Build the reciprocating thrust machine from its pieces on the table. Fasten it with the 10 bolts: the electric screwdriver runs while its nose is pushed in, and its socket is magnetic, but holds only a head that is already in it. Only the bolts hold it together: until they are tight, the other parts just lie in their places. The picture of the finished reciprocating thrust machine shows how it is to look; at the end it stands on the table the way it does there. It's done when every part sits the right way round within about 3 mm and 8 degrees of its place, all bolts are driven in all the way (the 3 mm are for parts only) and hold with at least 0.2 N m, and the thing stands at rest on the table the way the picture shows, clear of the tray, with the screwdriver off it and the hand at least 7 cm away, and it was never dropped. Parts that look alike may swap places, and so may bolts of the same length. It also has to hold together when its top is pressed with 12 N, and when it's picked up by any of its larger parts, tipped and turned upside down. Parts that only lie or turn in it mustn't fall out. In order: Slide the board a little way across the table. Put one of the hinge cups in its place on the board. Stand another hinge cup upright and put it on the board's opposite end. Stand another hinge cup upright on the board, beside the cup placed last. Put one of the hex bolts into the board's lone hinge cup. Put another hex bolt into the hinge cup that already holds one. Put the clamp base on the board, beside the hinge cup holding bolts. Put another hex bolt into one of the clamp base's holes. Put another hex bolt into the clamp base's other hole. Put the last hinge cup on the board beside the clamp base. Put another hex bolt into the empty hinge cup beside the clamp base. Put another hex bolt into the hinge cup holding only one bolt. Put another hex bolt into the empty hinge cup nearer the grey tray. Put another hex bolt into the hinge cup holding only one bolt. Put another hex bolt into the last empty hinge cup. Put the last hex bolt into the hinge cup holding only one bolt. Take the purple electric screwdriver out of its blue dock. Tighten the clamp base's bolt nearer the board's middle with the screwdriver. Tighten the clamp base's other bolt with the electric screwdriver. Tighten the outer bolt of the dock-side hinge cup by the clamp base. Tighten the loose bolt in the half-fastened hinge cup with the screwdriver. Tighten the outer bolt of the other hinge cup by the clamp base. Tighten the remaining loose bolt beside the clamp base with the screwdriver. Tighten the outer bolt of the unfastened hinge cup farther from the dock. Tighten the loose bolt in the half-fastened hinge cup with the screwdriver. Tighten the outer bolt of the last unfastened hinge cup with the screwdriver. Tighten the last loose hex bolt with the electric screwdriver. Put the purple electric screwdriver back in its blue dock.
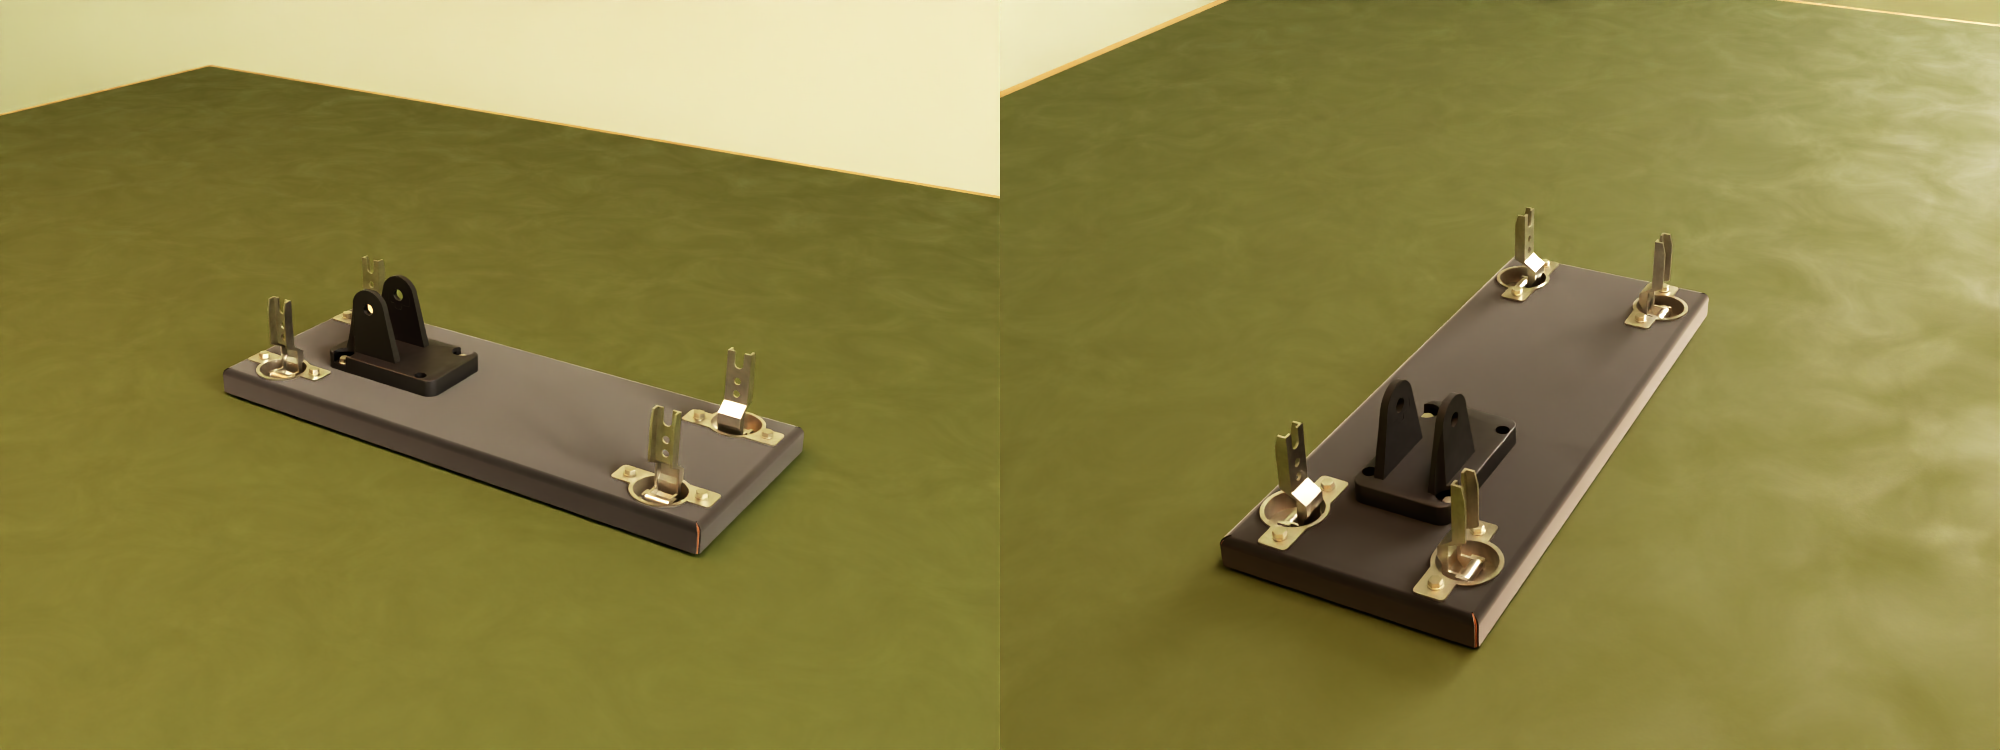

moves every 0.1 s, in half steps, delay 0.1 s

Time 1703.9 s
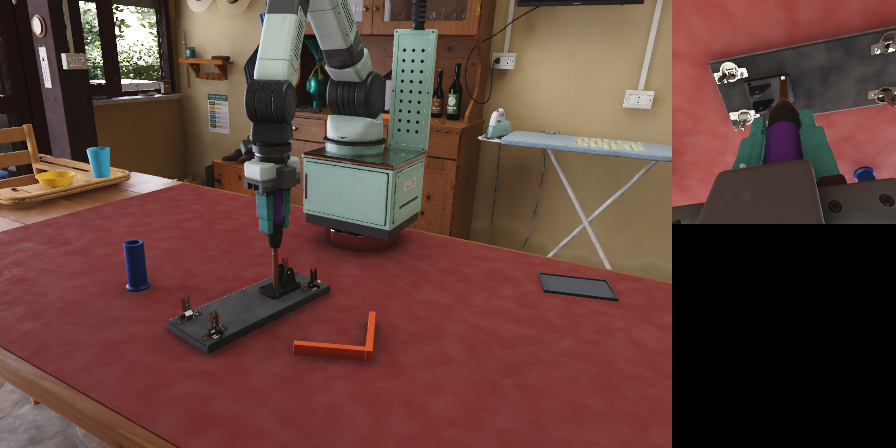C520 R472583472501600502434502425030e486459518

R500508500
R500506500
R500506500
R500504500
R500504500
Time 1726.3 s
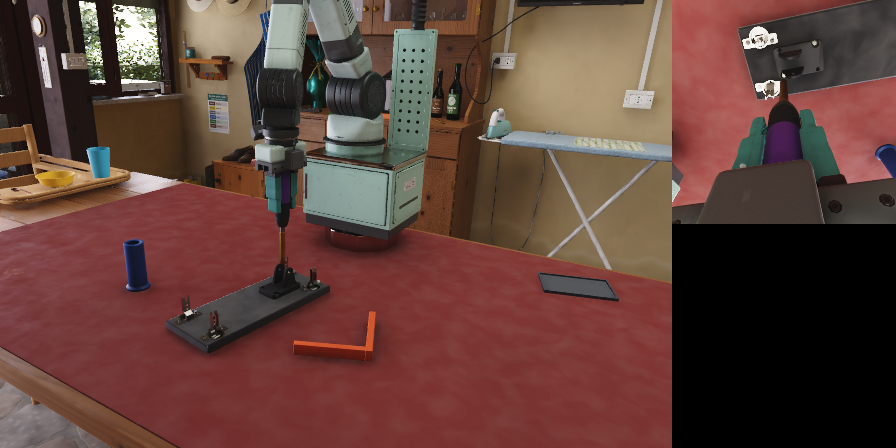C520 R474579490500600501434500425030e486451531

R498502499
hold
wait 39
R500500500
R500504500
R500508500
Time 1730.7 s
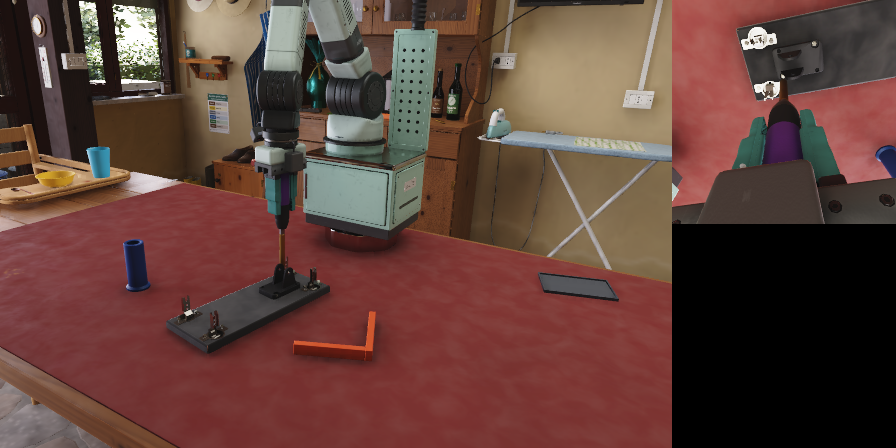C520 R474580489500600501434500425030e485451530

R501510498503500499500
R499512497
R499510497
R501508498
R500508500
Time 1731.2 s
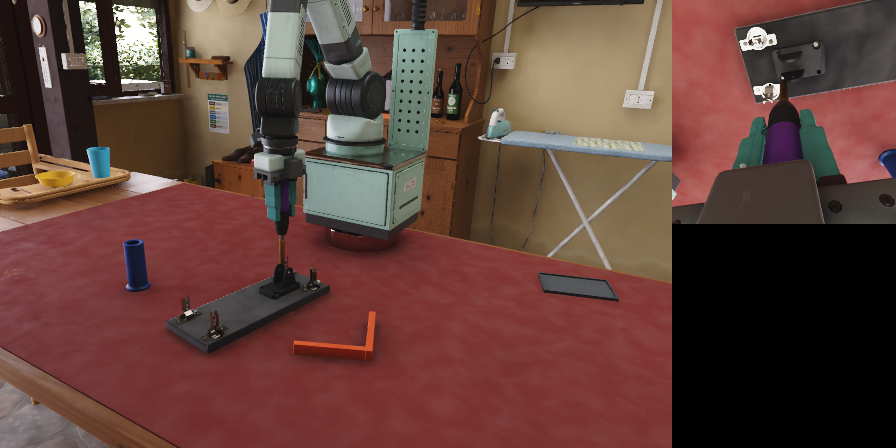C520 R474583489500600502434502425030e484453527

R500510500
R500508500
R500506500
R500506500
R500506500
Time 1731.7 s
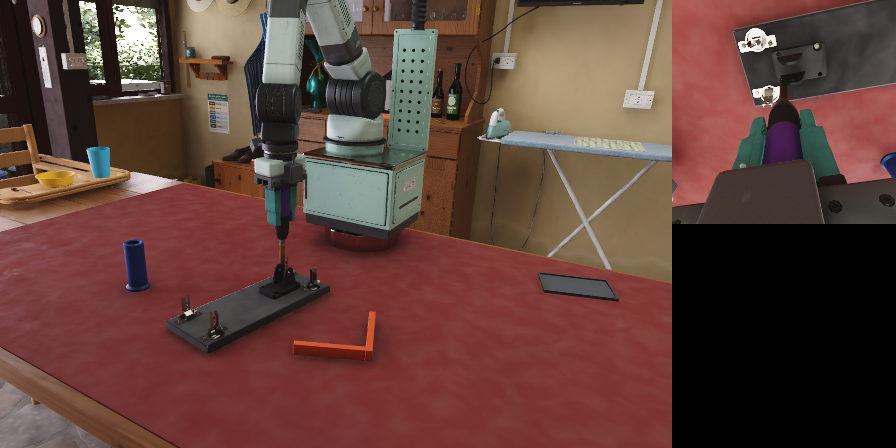C520 R474586489500600502434501425030e483455526

R500504500
R499502502
R499502502
R501502503
R501502503
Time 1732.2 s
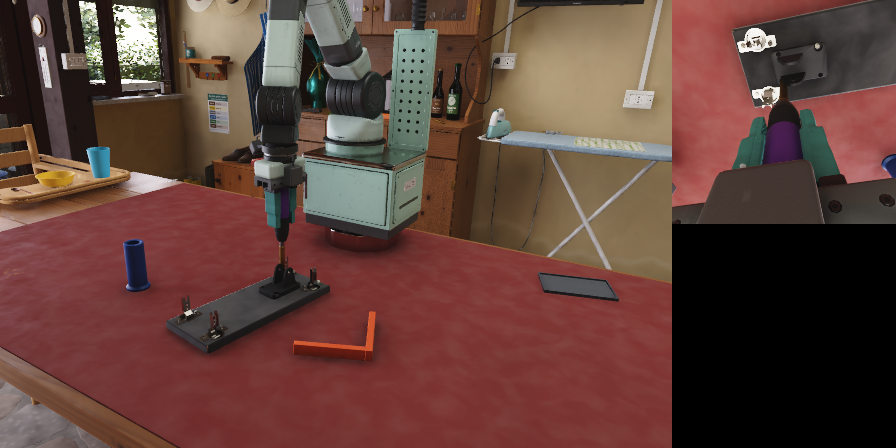C520 R474587489500600501434501425030e483455525

R500504504
R500504504
hold
hold
R501504503
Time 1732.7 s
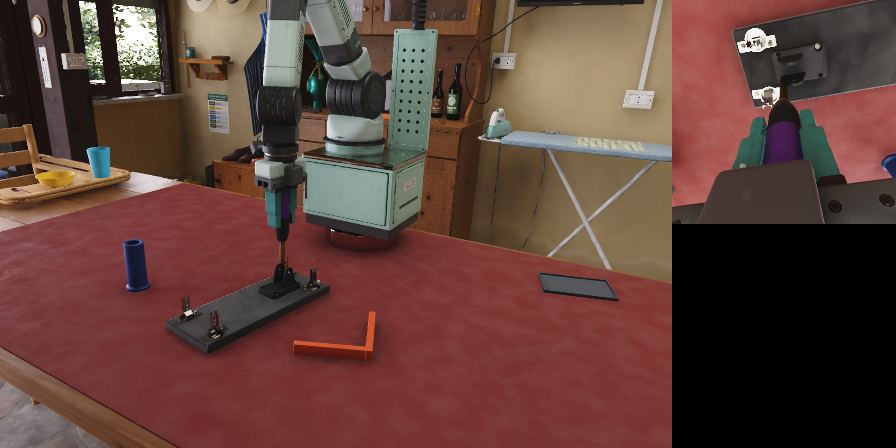C520 R474587489500600501434501425030e483455525

R500504500
hold
R500502500
R500502500
hold
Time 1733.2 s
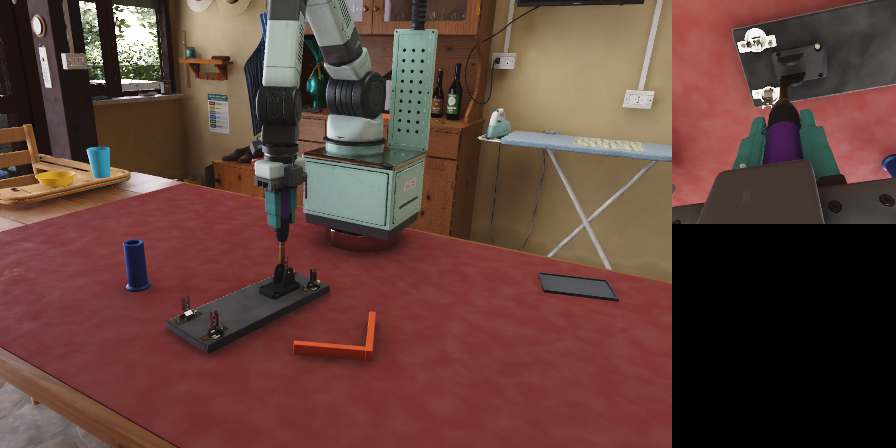C520 R474587489500600501434501425030e483455525

hold
hold
R501502503497500501500
hold
R499502502
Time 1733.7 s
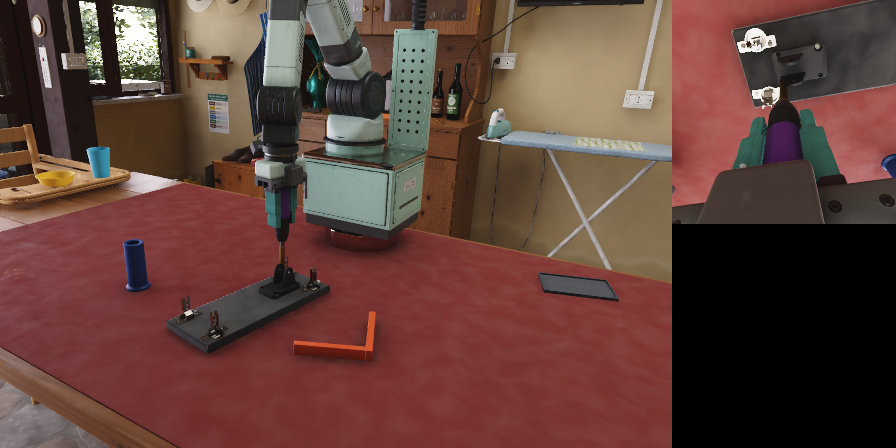C520 R474587489500600500434500425030e483455525

R499504502
hold
hold
hold
hold
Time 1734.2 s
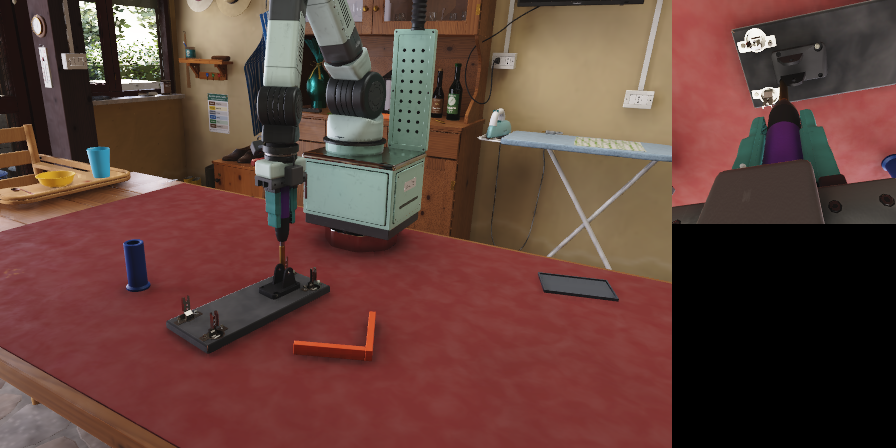C520 R474587490500600500434500425030e483455525

hold
hold
hold
hold
hold
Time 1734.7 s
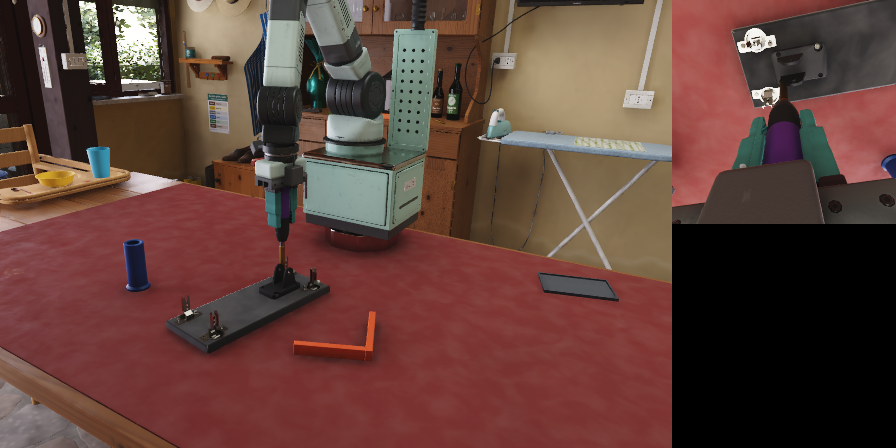C520 R474587490500600500434500425030e483455525

hold
hold
hold
hold
hold
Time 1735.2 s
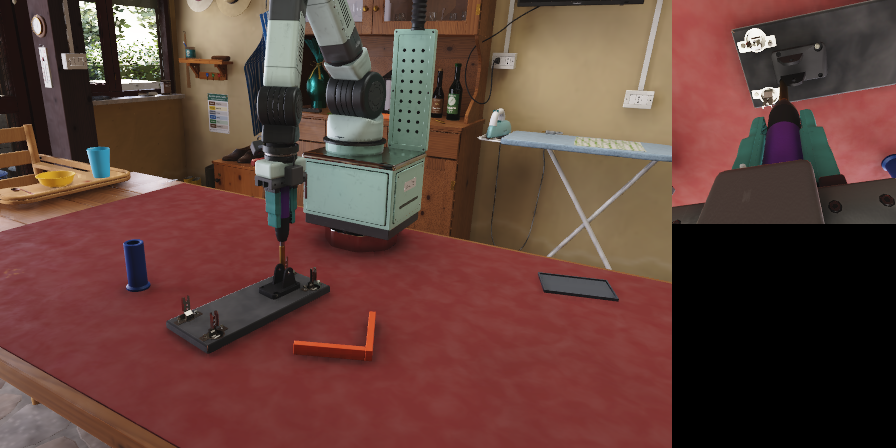C520 R474587490500600500434500425030e483455525

hold
hold
hold
hold
hold
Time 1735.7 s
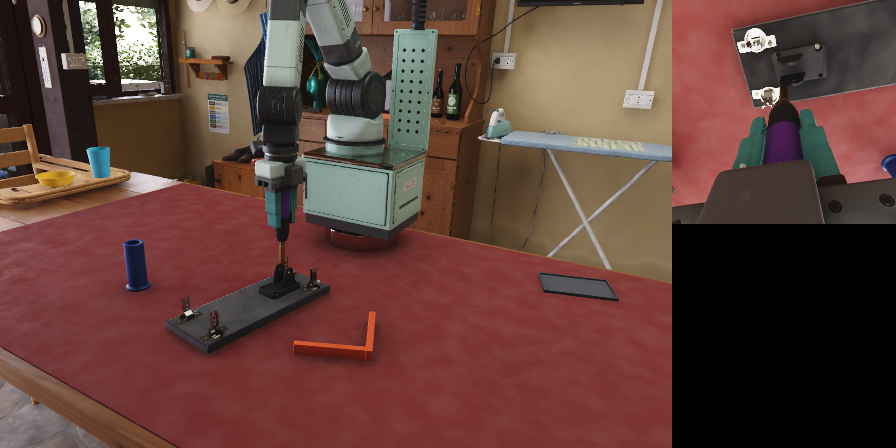C520 R474587490500600500434500425030e483455525

hold
hold
hold
hold
hold
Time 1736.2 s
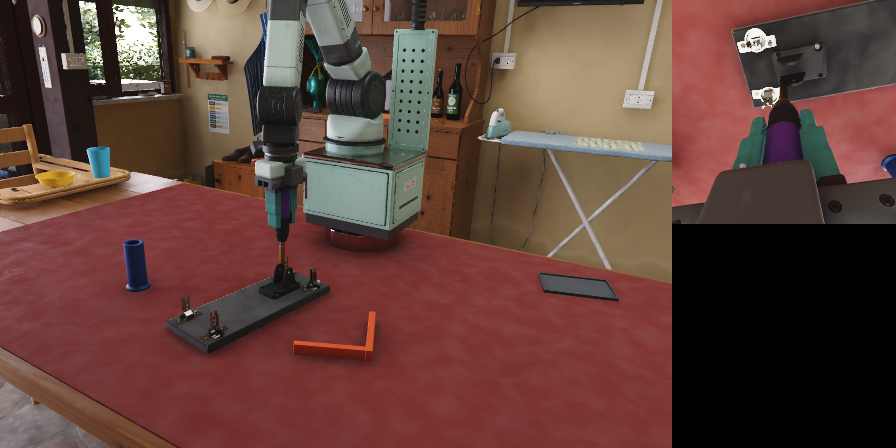C520 R474587490500600500434500425030e483455525

hold
hold
hold
hold
hold
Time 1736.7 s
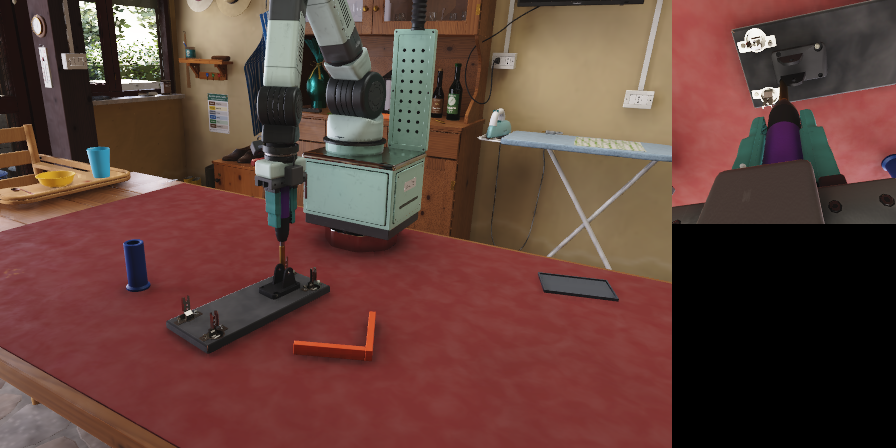C520 R474587490500600500434500425030e483455525

hold
hold
hold
R500504500
R500506500
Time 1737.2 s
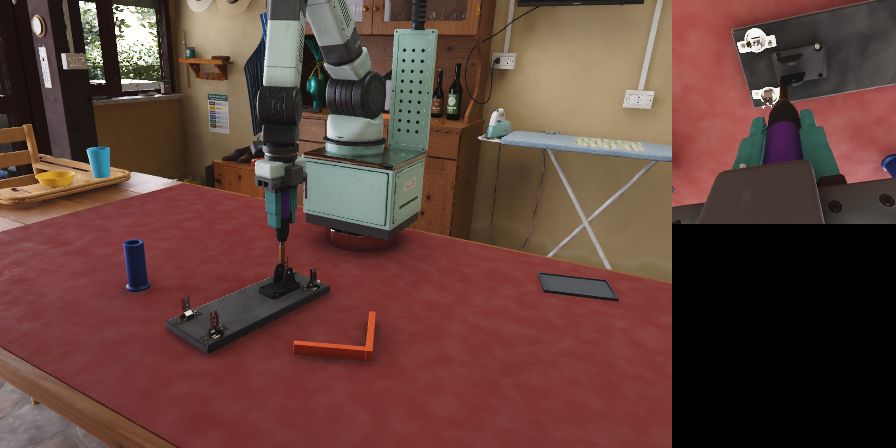C520 R474587490500600500434500425030e483455525

hold
hold
hold
R499504502
hold
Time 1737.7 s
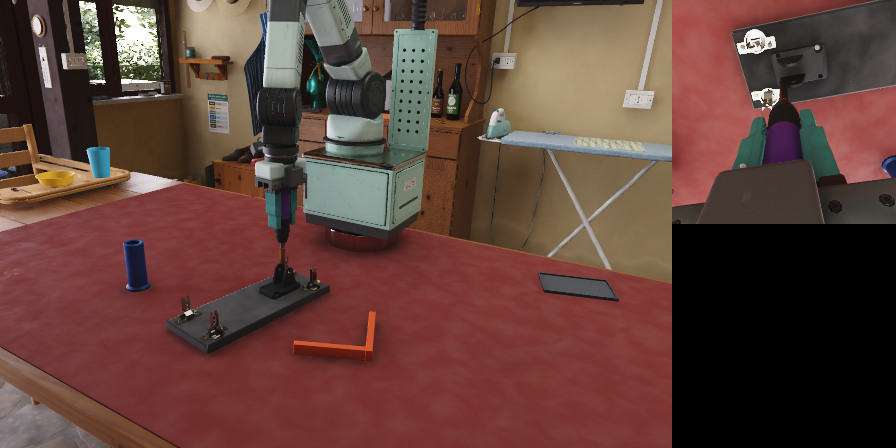C520 R474587489500600500434500425030e483455525

R499504502
R499506502
hold
hold
hold
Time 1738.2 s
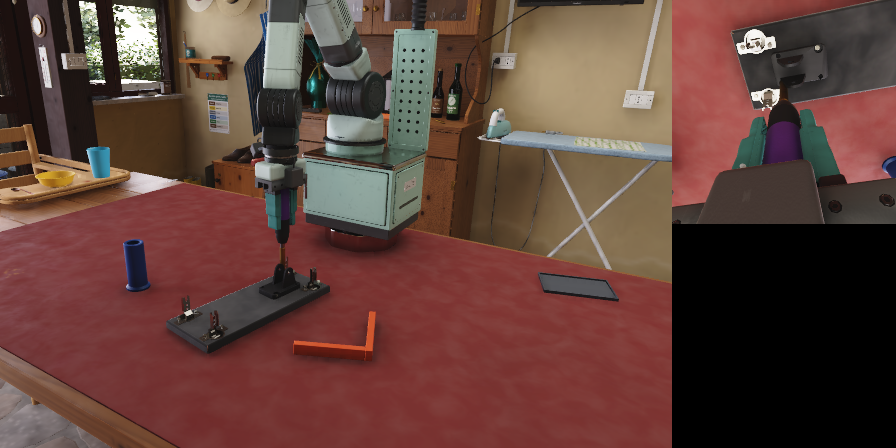C520 R474588489500600500434500425030e483456525

hold
hold
R499506502
hold
hold
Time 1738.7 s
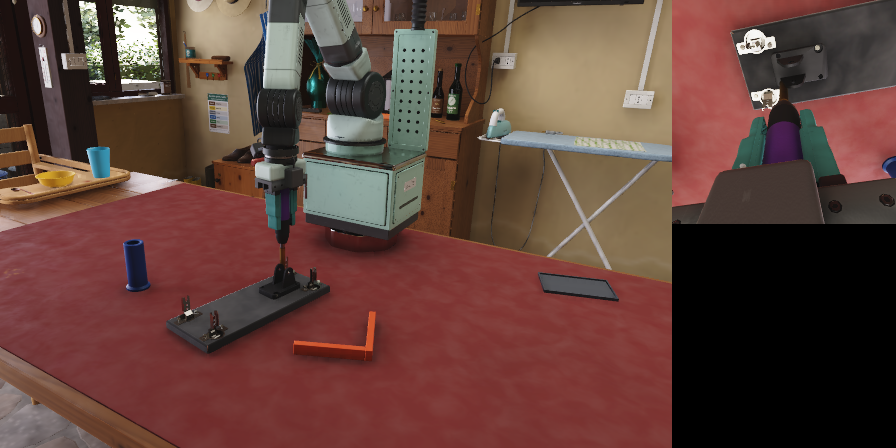C520 R474588489500600500434500425030e483456524

hold
hold
hold
R499506502
hold
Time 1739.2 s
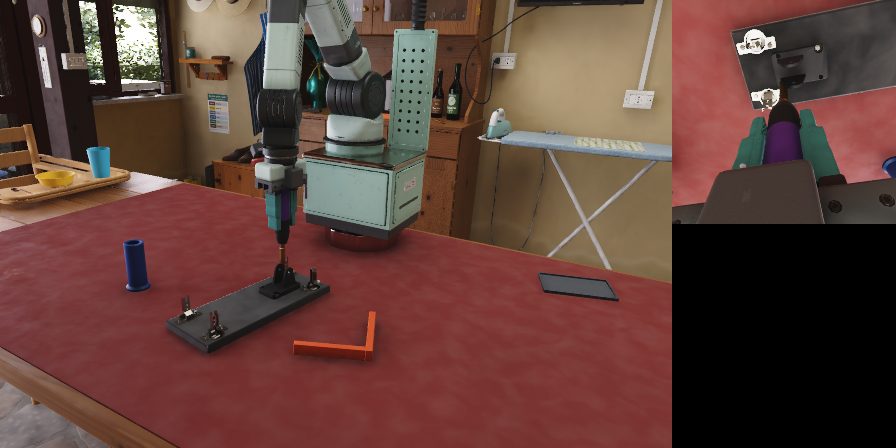C520 R474588489500600500434500424030e483456524

hold
hold
hold
hold
hold
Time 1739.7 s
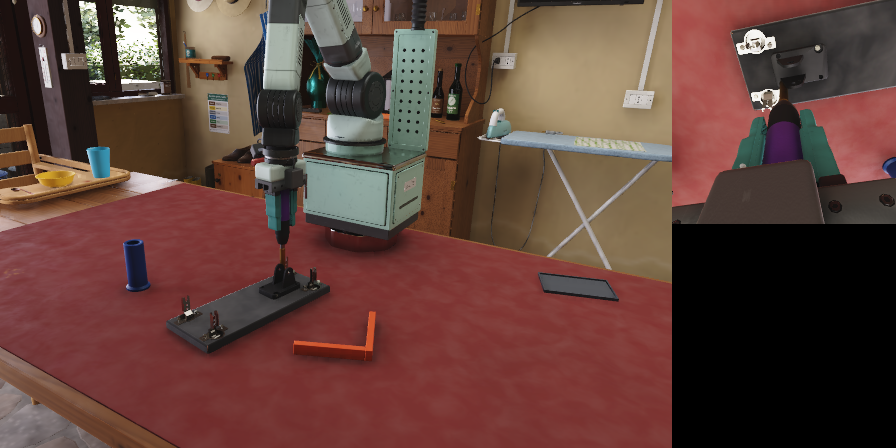C520 R474588489500600500434500424030e483456524

R499506502
hold
hold
hold
hold
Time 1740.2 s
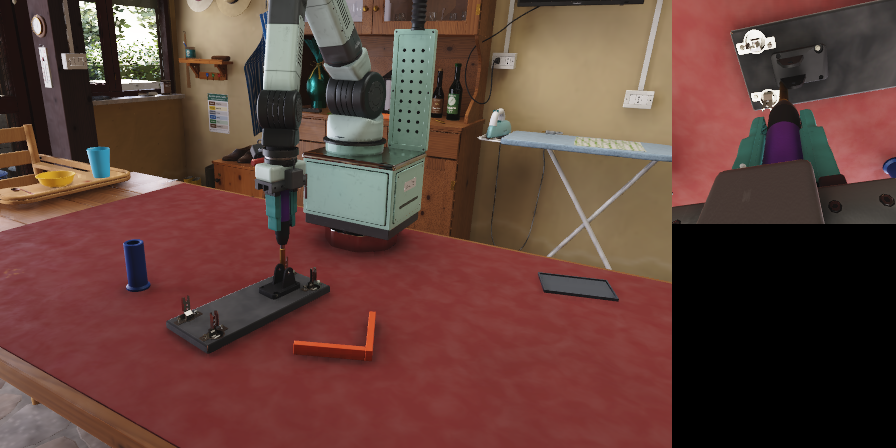C520 R474588489500600500434500424030e483456524

hold
hold
R499506502
hold
hold
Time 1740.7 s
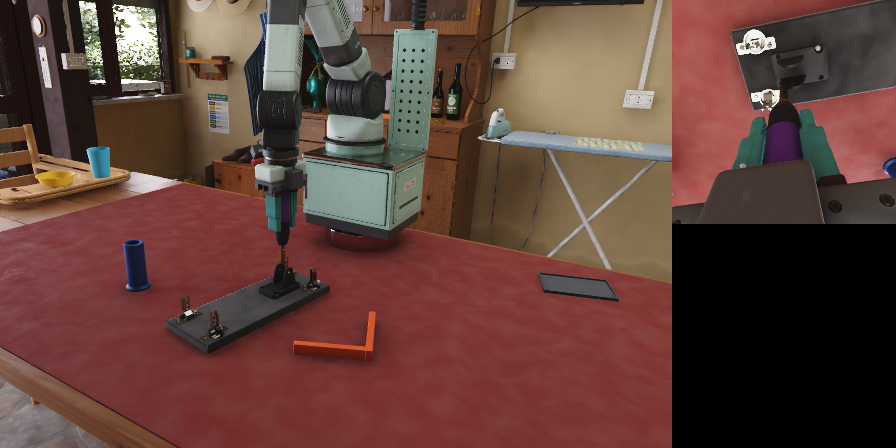C520 R474589489500600500434500424030e483456524

hold
hold
hold
hold
hold
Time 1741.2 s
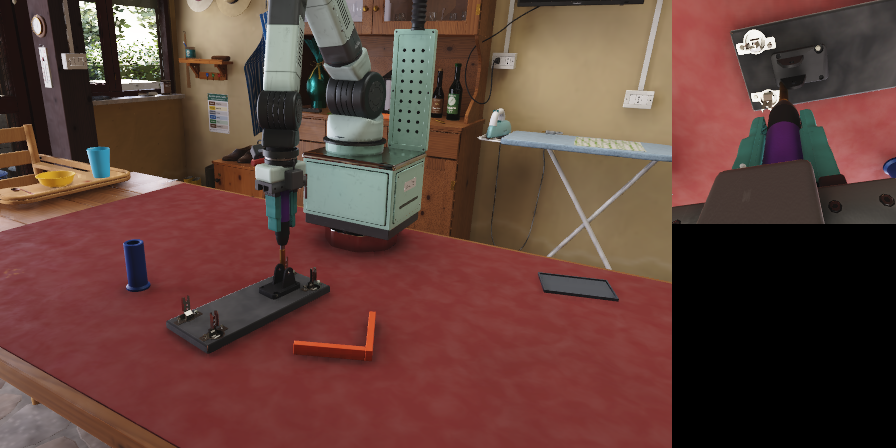C520 R474589489500600500434500424030e482456524

R499504502
hold
Re481506504
hold
hold
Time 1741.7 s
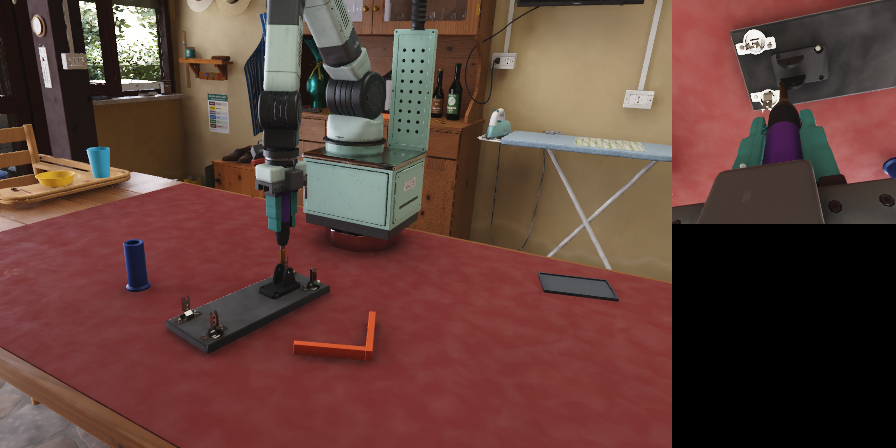C520 R474589489500600500434500424030e481457524

hold
hold
hold
R495504507498500495500
R486502514492500488500
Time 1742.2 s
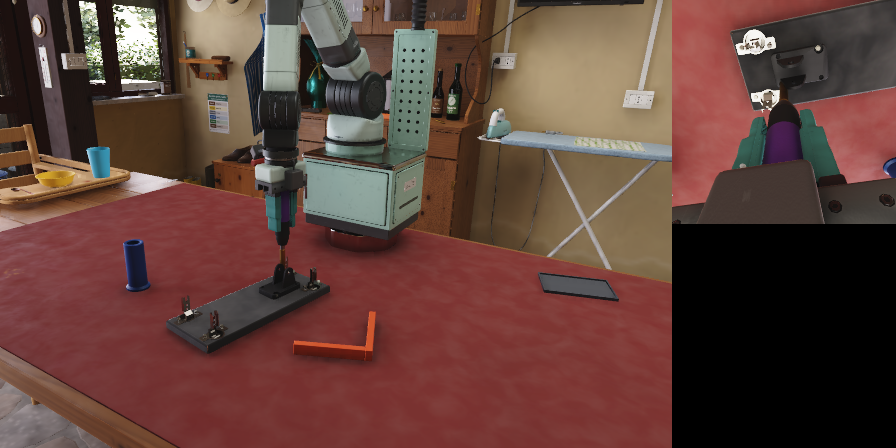C520 R474589489501600499434500424030e480457525

R480502518487500484500
R480504520486502482500
R480506520486502482500
R480508520486500482500
R485508516489500485500
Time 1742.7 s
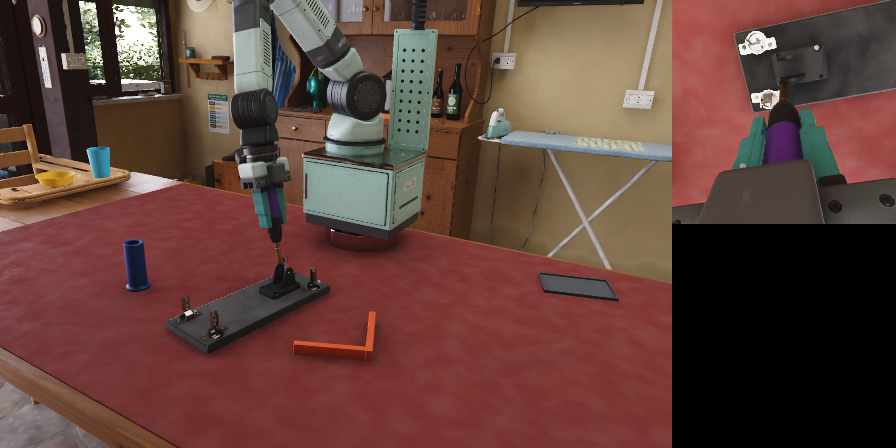C520 R469589494518597485434500425030e462459540

R489506513492500488500
R493504508494498493500
R495502507
R500500500504500501500
R505496498508500507500
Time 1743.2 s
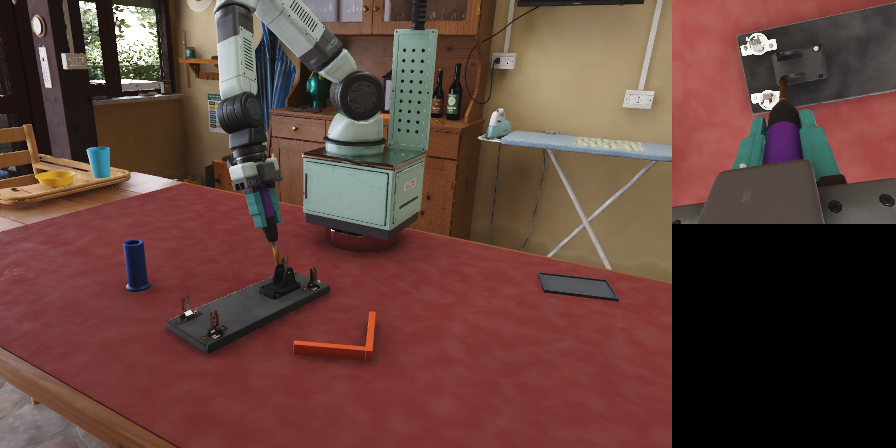C520 R467590496525594478434500425030e451465551

R509492493511500511500
R512492490514500514500
R515492489516498515500
R515492489514498514500
R514492490510500512500
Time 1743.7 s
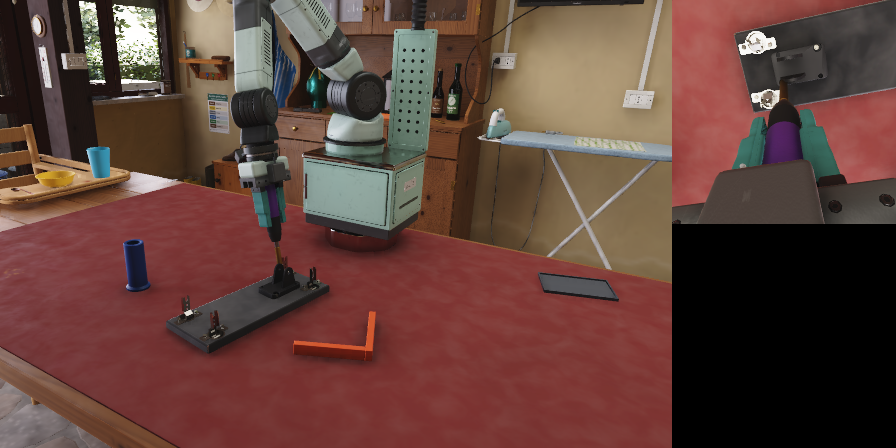C520 R470588493513599489434500425030e466458537

R512490492509500510500
R509486493508500507500
R507482492506500507500
R505484493504500506500
hold
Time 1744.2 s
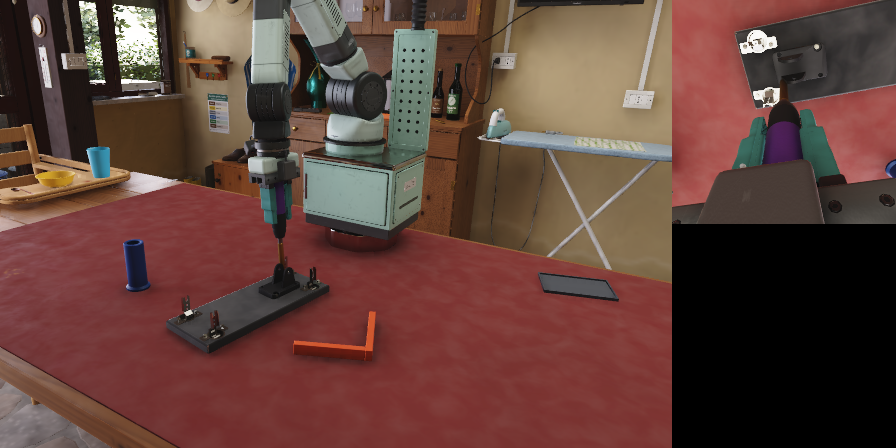C520 R472585491506600496434500425030e474455533

hold
hold
hold
hold
hold
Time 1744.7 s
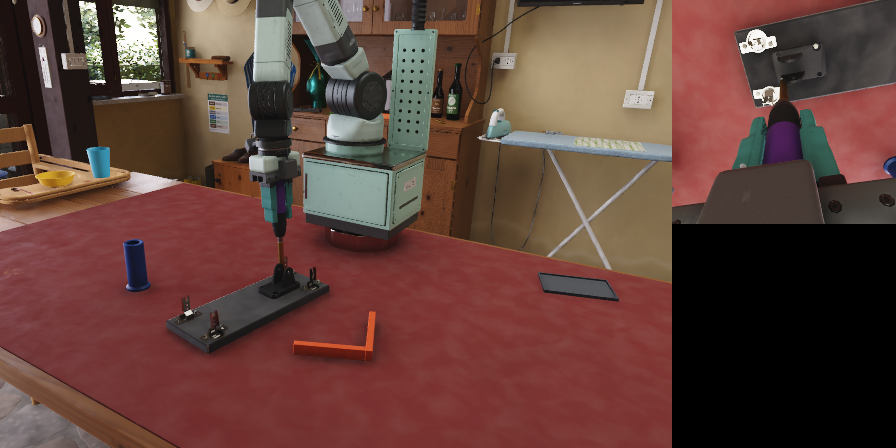C520 R472585491505600496434500425030e475455532

hold
hold
hold
hold
hold
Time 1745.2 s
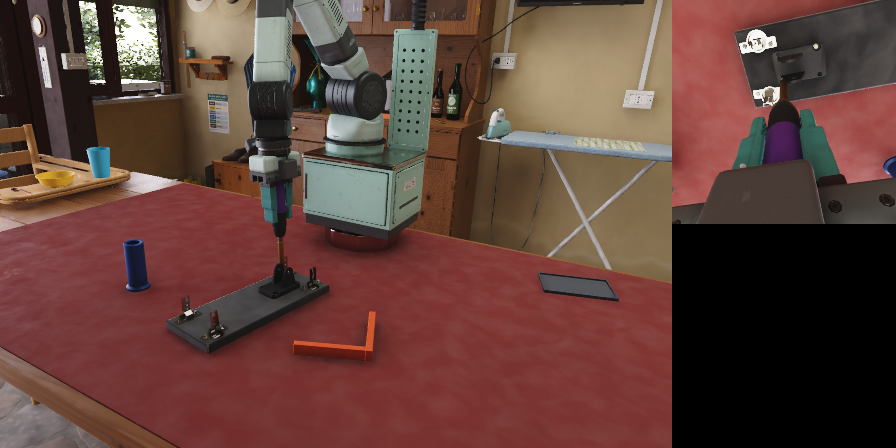C520 R472585491505600496434500425030e475455532

hold
hold
R500496500
R503482499501500503500
R505464498505500504500
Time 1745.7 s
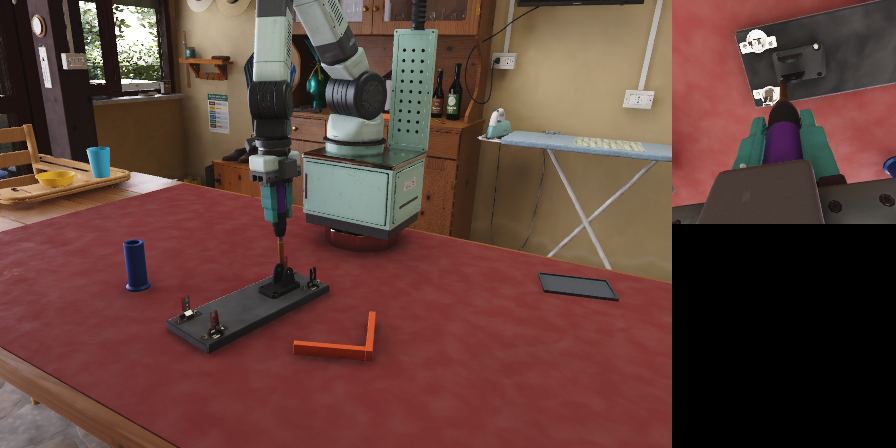C520 R473583491505600496434500425030e476454533

R511448500506500507500
R514444508508500507500
R522460532
R528482551
R523510545
